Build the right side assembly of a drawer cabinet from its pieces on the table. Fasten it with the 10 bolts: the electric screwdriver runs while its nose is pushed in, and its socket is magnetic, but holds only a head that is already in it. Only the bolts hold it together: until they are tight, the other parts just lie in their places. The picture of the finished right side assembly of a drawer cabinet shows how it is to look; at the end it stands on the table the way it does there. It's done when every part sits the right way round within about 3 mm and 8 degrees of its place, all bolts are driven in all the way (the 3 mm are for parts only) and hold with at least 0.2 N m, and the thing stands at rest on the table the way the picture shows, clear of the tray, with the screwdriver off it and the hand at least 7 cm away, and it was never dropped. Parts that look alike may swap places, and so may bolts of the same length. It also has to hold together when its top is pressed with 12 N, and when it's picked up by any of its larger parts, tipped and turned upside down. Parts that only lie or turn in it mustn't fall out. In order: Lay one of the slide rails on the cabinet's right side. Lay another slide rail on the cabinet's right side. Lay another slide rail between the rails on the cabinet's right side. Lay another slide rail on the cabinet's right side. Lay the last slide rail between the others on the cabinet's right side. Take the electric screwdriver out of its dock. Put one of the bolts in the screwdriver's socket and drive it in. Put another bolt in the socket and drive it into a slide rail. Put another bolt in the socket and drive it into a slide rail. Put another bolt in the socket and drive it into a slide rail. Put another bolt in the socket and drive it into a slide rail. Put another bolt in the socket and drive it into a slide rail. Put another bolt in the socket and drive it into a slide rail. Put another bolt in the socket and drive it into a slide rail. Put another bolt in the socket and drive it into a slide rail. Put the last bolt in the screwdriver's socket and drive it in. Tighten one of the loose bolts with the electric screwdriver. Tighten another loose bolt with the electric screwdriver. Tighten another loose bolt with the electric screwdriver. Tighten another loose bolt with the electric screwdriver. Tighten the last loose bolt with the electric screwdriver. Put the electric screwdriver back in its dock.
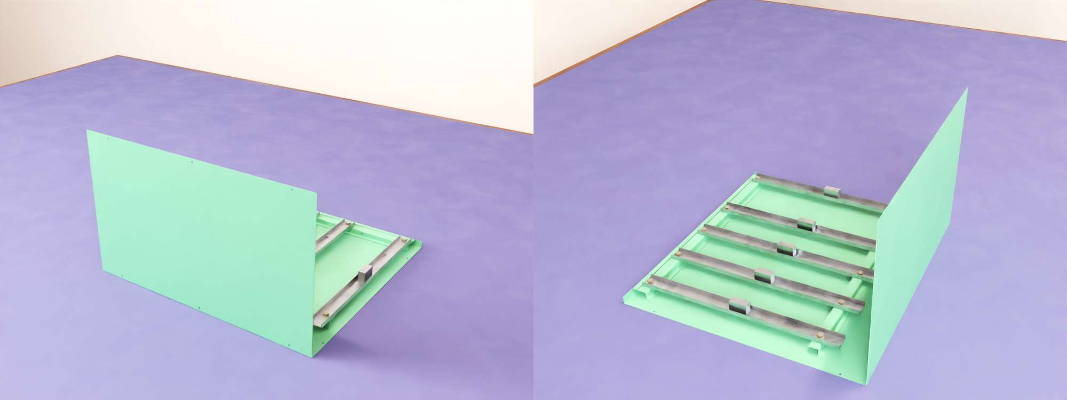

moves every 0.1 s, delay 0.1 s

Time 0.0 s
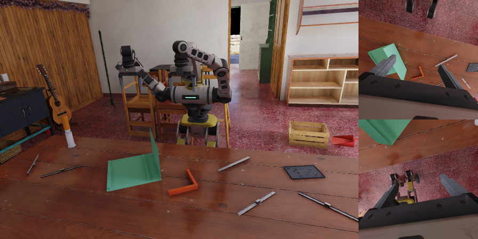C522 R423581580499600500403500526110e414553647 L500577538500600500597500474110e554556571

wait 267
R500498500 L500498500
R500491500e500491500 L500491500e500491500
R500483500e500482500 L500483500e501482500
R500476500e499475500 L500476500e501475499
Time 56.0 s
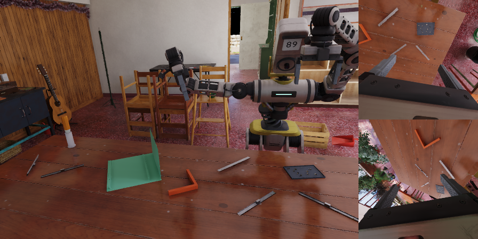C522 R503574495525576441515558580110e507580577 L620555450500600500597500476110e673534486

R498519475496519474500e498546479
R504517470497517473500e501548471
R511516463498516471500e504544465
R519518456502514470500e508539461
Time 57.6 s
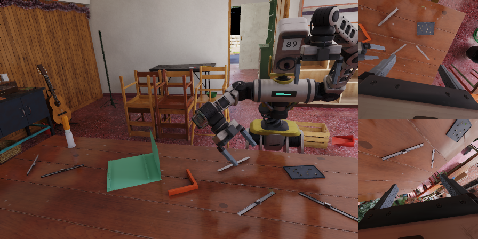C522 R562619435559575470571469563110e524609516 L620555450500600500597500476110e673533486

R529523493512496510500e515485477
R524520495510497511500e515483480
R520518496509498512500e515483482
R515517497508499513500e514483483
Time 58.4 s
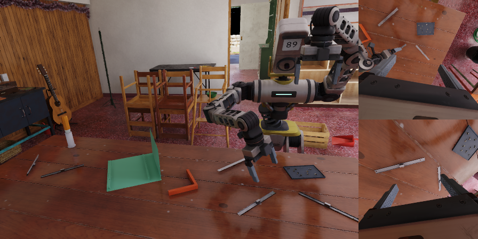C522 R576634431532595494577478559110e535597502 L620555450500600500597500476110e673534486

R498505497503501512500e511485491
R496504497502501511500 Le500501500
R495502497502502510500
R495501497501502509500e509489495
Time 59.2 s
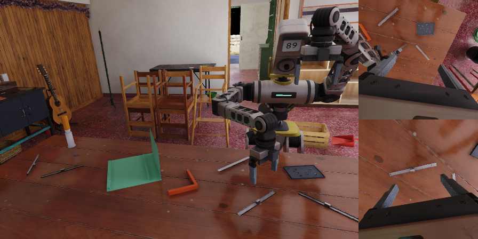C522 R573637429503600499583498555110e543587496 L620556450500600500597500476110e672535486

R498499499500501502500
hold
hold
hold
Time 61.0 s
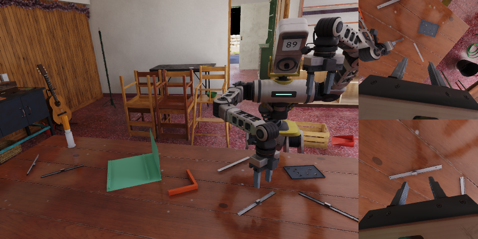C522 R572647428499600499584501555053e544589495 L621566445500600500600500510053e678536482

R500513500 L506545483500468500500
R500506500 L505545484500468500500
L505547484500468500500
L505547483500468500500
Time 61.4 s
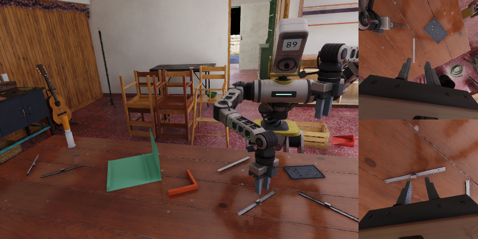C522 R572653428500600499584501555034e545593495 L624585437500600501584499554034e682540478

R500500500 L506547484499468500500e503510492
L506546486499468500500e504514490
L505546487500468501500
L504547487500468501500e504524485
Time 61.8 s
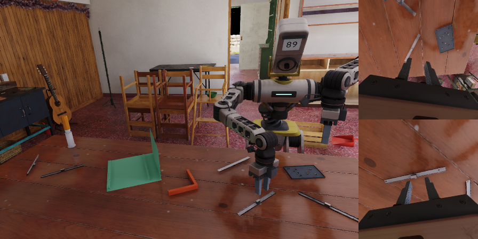C522 R572654428500600499584501555034e545593495 L626608430500600500544499590034e684548472

L503548487500468500500
L503548488500468500500e500527486
L503548489499469500500
L503548491499469500500e500529488
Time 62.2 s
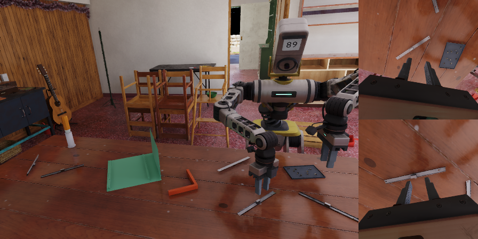C522 R572653428500600499584501555034e545593495 L628629425500600501497499600034e684559466

L502547493500468500500
L501541495500468500500e498524492
L501533497499470500500e499522494
L500522499499476500500
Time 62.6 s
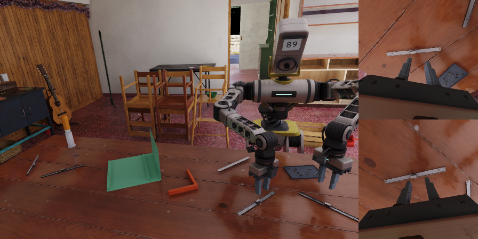C522 R572653428500600499584501555034e545593495 L629646422500600501457499590034e683568463

L501514500500484500500
L500506499500492500500
L500503500500497500500
L500501500
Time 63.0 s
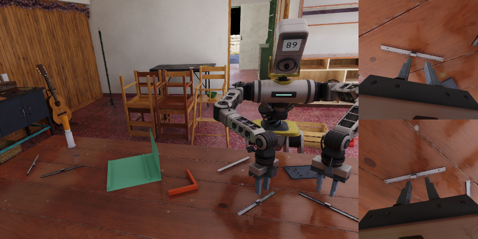C522 R572653428500600499584501555034e545593495 L629653422500600501436500576034e683573462

L500500500
hold
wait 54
L501502499
L502508497
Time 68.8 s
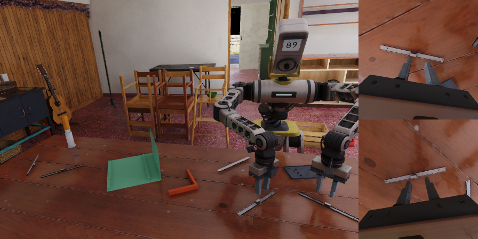C522 R572653428500600499584501555034e545593495 L629653422500600500435500576034e683573462

L503514495
L504516494
L504515494500499500500
L503513495
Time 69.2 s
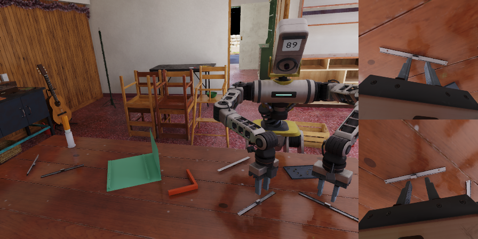C522 R572653428500600499584501555034e545593495 L630658420500600501435500576034e682576461

L502511496
L501508497
L501506499e502507499
L500504500
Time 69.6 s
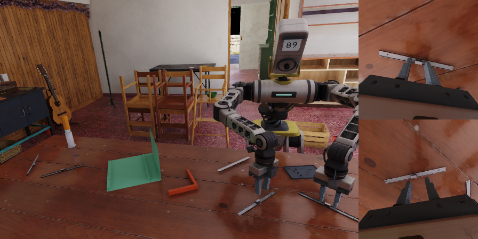C522 R572653428500600499584501555034e545593495 L631663418500600501434500575034e681580461

hold
Le503503499
Re500501500 L500500500500500500466
Le501501500
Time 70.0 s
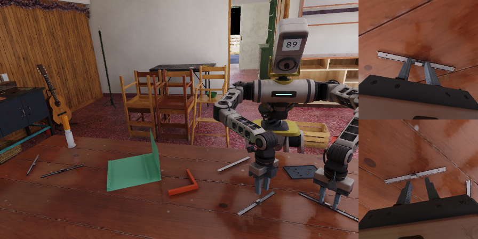C522 R572653428500600499584501555034e545592495 L631664418500600501435500576034e683582460

L501501500500500500500
hold
hold
hold
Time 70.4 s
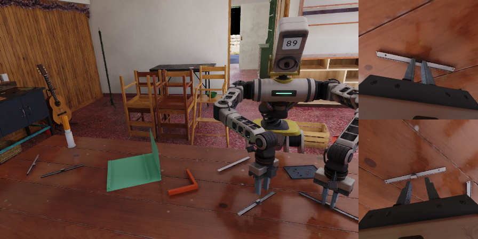C522 R572653428500600499584501555034e545592495 L631664418500600500434500576017e683582460

hold
hold
R500500500
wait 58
R499503500
R496510499
R494515498
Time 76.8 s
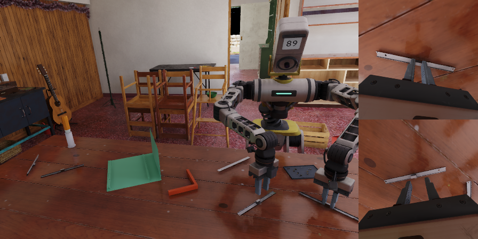C522 R572654428500600499584501555034e545593495 L631664418500600500434500575017e683582460

R494516497500499500500
R495515497
R496513498
R497511499
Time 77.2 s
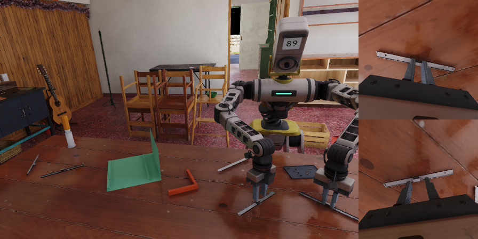C522 R570660427500600499583501555034e546596495 L631664418500600500434500575017e683582460

R499508499
R500505499
R500503500
hold
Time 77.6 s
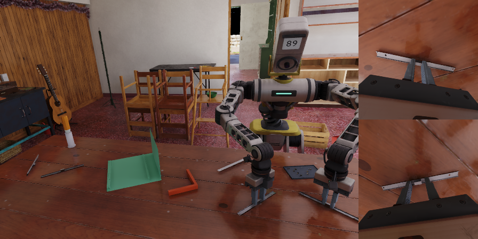C522 R569664427500600499583501555034e547598495 L631664418500600500434500575017e683582460

hold
R499500500500500500466
hold
R500500500
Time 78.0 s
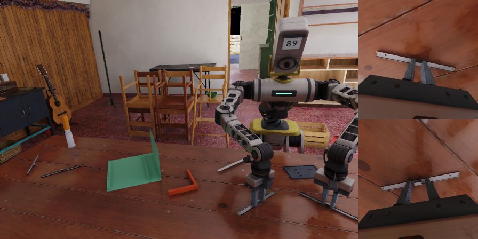C522 R569664427500600499583501555017e547598495 L631664418500600500434500575017e683582460

hold
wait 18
R500499500
R500494500 L500495500
R500487500 L500488500
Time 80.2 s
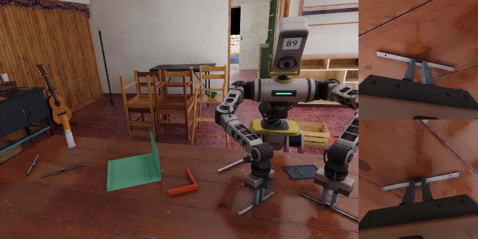C522 R569664427499600499583501555016e547598495 L631664418500600500434500575017e683582460

R499475501 L501475501
R499465504 L503465502
R497456508 L506456503
R496452511 L509452505
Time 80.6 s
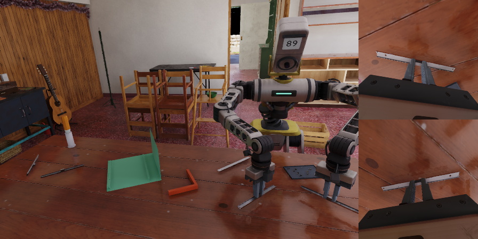C522 R569654427499600499583501555016e544593496 L632654418500600500434500575017e685576461

R495450515 L512451507
R495451518 L515452508
R495453520 L517453509
R494454522 L519454511e521474512
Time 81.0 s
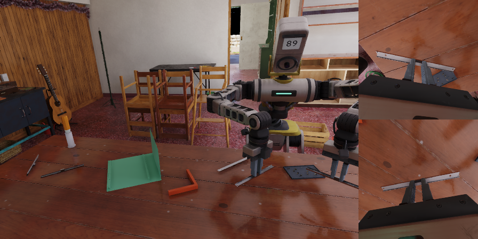C522 R566631435500600498583501555016e535581501 L638631421500600500434500576017e696562465

R493456524 L520456512
R493459524 L520458511
R493466521 L518465509
R495473518e492484512 L516473508
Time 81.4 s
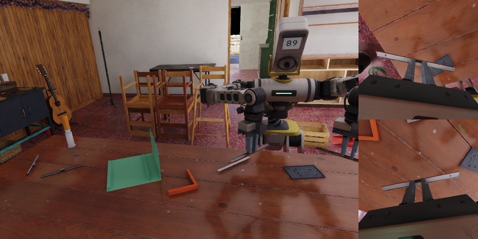C522 R564612445500600498583501555016e529573508 L646612426500600500435500576017e705553470

R497482513 L511483506
R498490507e497489506 L507490504
R499496503 L503495501
R499498501
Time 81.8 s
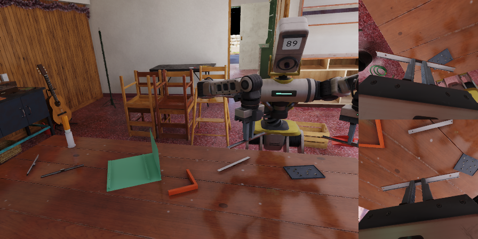C522 R562606449500600499583501555016e528568511 L651605428500600500435500576017e708551472

L500500500
R500500500
hold
hold
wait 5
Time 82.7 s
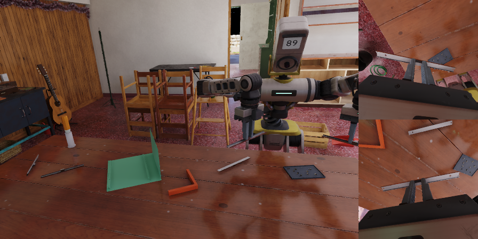C522 R562605450500600499583501555016e527568511 L651605428500600500434500576017e708551472

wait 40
L501500500 B498500503
R503500498 L504500500500499500500 B496500508
R507499496500499500500 L508500501500498500500 B492500514
R509499495500497500500 L511500502500498500500 B489500520
R510500495500497500500 L512500503500498500500 B485500526
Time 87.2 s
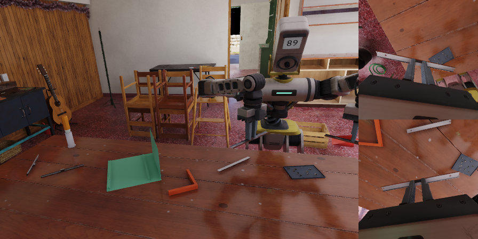C522 R566605449500600499582501557016e530568509 L656605430500600500432500573017e712551476

R511500494500498500500 L512499503500497500500 B482499531
R511500494500498500500 L512499502500497500500 B480499536
R510499495499497500500 L511499503500498500500 B477499541
R511500496499497500500 L511500503500498500500 B474499547
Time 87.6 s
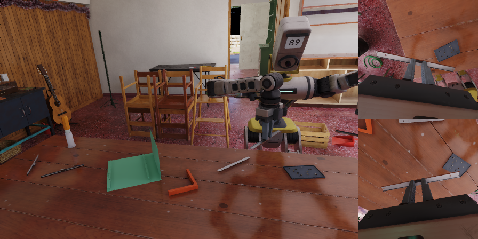C522 R583606448500600500574500568016e540568504 L674605441500600500423500564017e724552492

R512499497500498500500 L512500504500497500500 B471499552
R512499497500498500500 L511500505500497500500 B469498556
R510500497500498500500 L510500504500498500500 B466498560
R509500498499498500500 L508499505500498500500 B464498565
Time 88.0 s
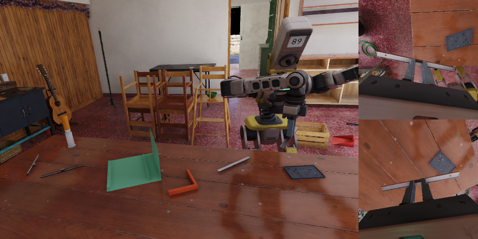C522 R611605453500600499557501582016e561568500 L701606466500600501411499546017e743552531

R509499499499498500500 L508499506 B462498569
R510499500500498500500 L508499505500498500500 B460497572
R508500500500498500500 L506500505e502498506 B458497574
R507500501 L505500505500499499500 B457497577
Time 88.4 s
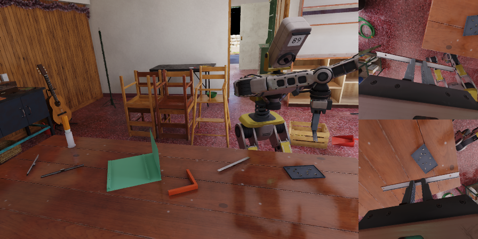C522 R637605464500600499539501592016e576567501 L722605496499600500404499526017e750553563

R506499501500499500500 L505499505500499499500 B455497580
R506499501500498500500 L505499505500498500500 B454497583
R505500501 L503500505 B453496584
R504500501 L502500503500499500500 B453496585
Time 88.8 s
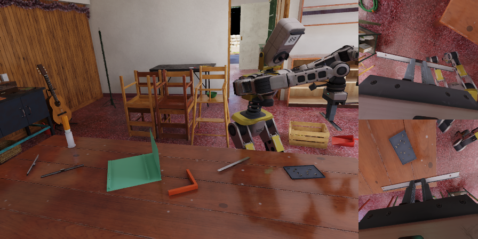C522 R665605487500600499514501599016e597568508 L739605540500600500400500501017e749552611

R502500501 L501500502 B452496586
R502500501500499499500 L501499502 B452496586
L500499502 B452496586
R500500500 B452496586
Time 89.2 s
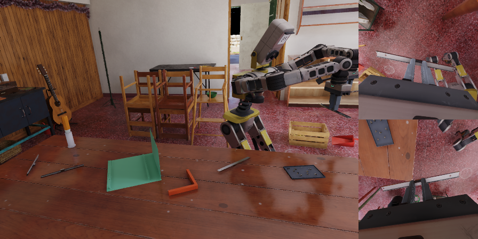C522 R686605518501600499487501599016e615568521 L744605589500600500403500474017e734553660

L500500500 B453496586
L500500500 B453497585
R499500499 L500500498 B454497583
R498500498500501500500 L499500497 B455497581
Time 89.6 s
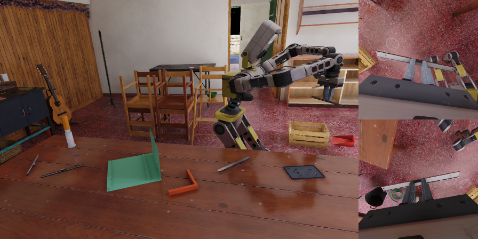C522 R697605553501600500462501592016e629568537 L735605636500600500413500450017e708553703

R496500496 L499500495 B456497578
R496500495500501500500 L500500494500501500500 B457497576
R497500495500501500500 L500499494 B459497573
R497500494500501500500 L500499494500501500500 B461497570
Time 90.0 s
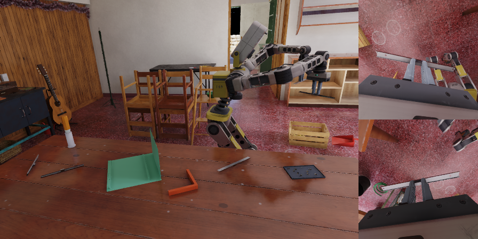C522 R698605589501600500440501580016e636568558 L714605679500600500429500430017e666553739

R497500493500502500500 L501500493501502500500 B464498566
R497500493 L502500492 B466498562
R497500492500502500500 L503500491500502500500 B468498558
R497500491 L503500491 B470498554
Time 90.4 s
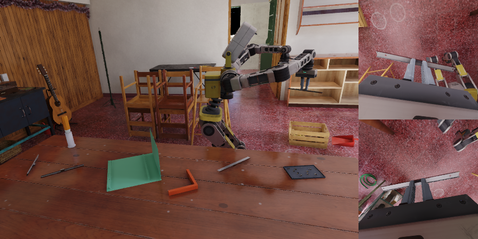C522 R693605613501600500427501568016e638568570 L693605704500600500442500418017e636552754

R497499491500502500500 L503500491500502500500 B472499549
R497500491500502500500 L504500491500502500500 B475499544
R497500490500502500500 L505500490500502500500 B479500538
R498500488500502500500 L505500489500503500500 B482500533
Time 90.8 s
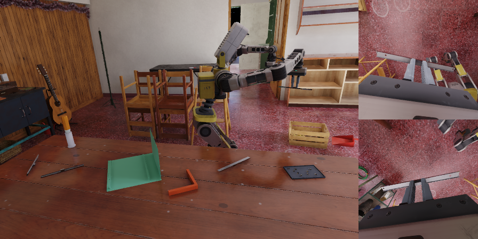C522 R685605628501600500420501559016e637568577 L675605719500600500452500412017e614552760

R498500488500503500500 L506500489500503500500 B485500528
R497500488500503500500 L505500489500502500500 B487499523
R498500488500502500500 L505500489500502500500 B491500516
R498501487500502501500 L506500489500503500500 B494500510
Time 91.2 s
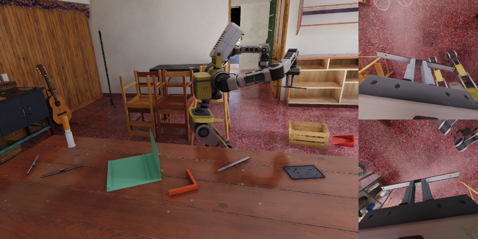C522 R681605633501600500417501556016e636568579 L667605723500600500455500411017e606552761

R498501488500503501500 L507500489500503500500
R498500488500503500500 L506500489500503500500 B496500499
R497500487500503500500 L506500488500503500500 B491500491
R496499486500503500500 L506500487500503500500 B483500483
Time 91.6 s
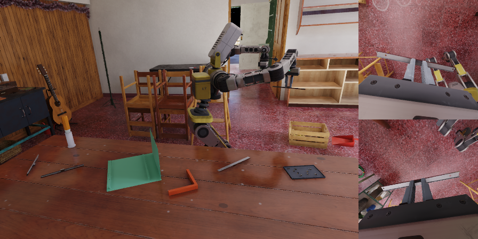C522 R679606629501600500419501558016e634569576 L667605720500600500453500412017e605552758

R495499484500503500500 L506499484500503500500 B475501475
R495499483500504500500 L506499484500503499500 B468501468
R494499484500504500500e491498486 L505499485500503499500e506497487 B461501461
R494499484500503500500 L504499485500504500500 B455502454
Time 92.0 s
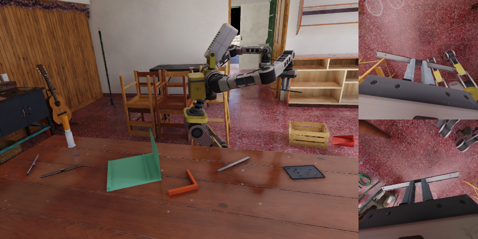C522 R664606613501600499426501568016e615570564 L663606704499600500443499418017e606552748

R493500485500503500500 L503499485500504500500 B449503448
R493499487500503500500 L503500486500503499500 B444503443
R493499489500503500500 L502500487500502499500 B440503438
R494499489 L501499488500502500500 B436504434
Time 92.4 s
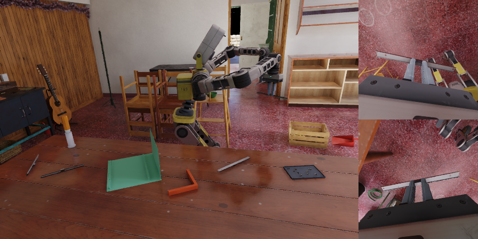C522 R631606589500600500441501581016e574569550 L649606679500600500428500431017e599551731

R494500491500502500500 L500499490500502500500 B433504431
R494499494 L499500492 B430505428
R495499496500501500500 L499500493500501500500 B429505427
R497499497500501500500 L500500495499501500500 B428505426
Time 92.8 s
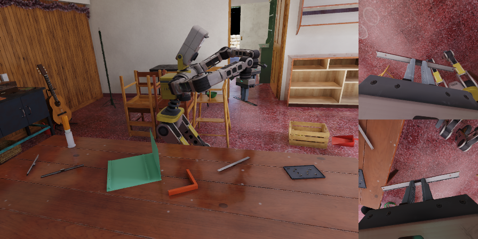C522 R576606568500600500465500594016e504570545 L617605650500600500412500452017e580552711

R498500498 L500500497499501500500 B428505426
B429505427
R501500501 L500500502 B431504429
R503500502 L502500504 B434504432
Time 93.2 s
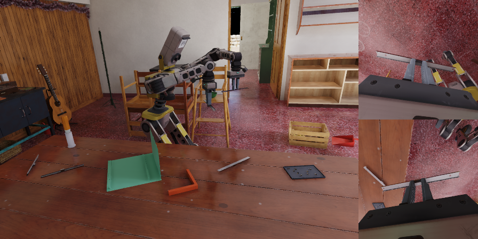C522 R524605564501600500487500599016e449570557 L582605634500600500403500474017e559552703

R505500503499499500500 L503500505500499500500 B437504436
R507500504 L503500507 B441504440
R508500505500498500500 L504500508500498500500 B446503444
R509500504 L506500508500498500500 B451502449
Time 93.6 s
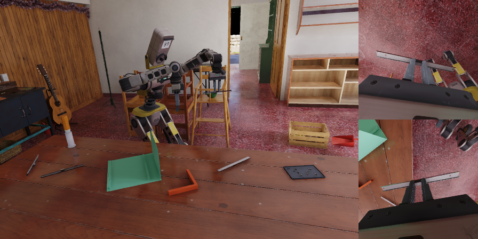C522 R486605570501600499503501600016e417570572 L554605630500600500401500490017e546552702

R511500503500498500500 L507500509500498500500 B457501456
R513500504500497500500 L507500511500497500500 B464501463
R515500505500497500500 L509500512500497500500 B471501470
R516500504500497500500 L510501512500497501500 B478501477
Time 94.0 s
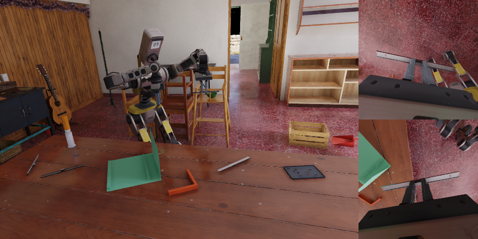C522 R458605581501600499513501599016e388570593 L533605633500600500400500500017e534552706

R516500504500497500500 L510501513500496501500 B485500485
R516501504500496500500 L510501513500496500500 B493500493
R515501504500496501500 L509500512501497500500 B501500495
R509501502 L506500507 B509500489
